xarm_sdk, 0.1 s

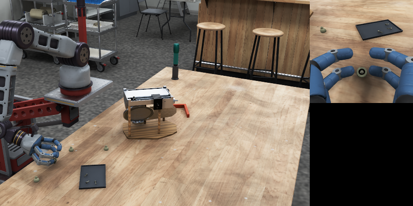R 540 -484 34, 89 23 -39, 25 -97 0, 26, tips 18 -21 131, 18 21 131, -18 21 131, -18 -21 131. Base. Camera 1390 -1491 825, -36 84 -40, 91 41 2
arm.set_servo_cartesian([539.5, -484.3, 34.2, 180.0, -67.0, 14.5])
arm.set_gripper_position(174)
arm.move_thumb(18.2, -20.8, 131.0)
arm.move_index(18.4, 21.0, 130.7)
arm.move_middle(-18.4, 20.8, 130.6)
arm.move_ring(-18.4, -21.1, 130.9)
base.move(0.0, 0.0, 0.0)

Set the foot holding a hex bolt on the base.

arm.set_servo_cartesian([541.3, -484.3, 28.3, 179.7, -62.4, 14.7])
arm.set_gripper_position(173)
arm.move_thumb(18.2, -20.7, 131.0)
arm.move_index(18.4, 20.9, 130.8)
arm.move_middle(-18.4, 20.7, 130.7)
arm.move_ring(-18.4, -21.0, 131.0)
base.move(0.0, 0.2, 0.0)
